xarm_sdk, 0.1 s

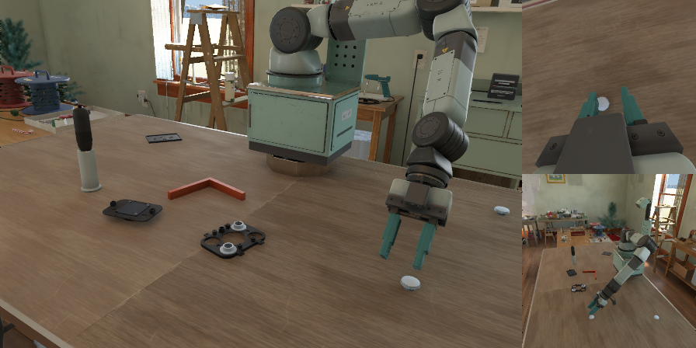R 420 392 54, 67 -3 -75, -4 -100 0, 43. Camera 1023 478 414, -80 -48 -37, -52 85 3
arm.set_servo_cartesian([420.3, 392.0, 54.0, -179.9, -41.8, -2.4])
arm.set_gripper_position(389)

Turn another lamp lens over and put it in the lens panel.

arm.set_servo_cartesian([416.2, 410.0, 41.6, -180.0, -44.5, -0.3])
